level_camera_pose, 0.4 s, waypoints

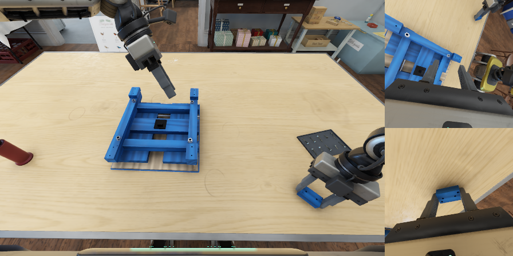R 330 439 107, -19 97 -18, 70 0 -72, 50. L -57 241 313, 46 83 -30, 14 -41 -90, 48. Base. Head 0 52. Camera 458, 0 79 61, 100 0 0
R583610277481597482570500428050 L486560328546583470514459410048 B500500500 E500500

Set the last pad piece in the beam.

R583605277481597482570500428040 L491555326557573462514446417048
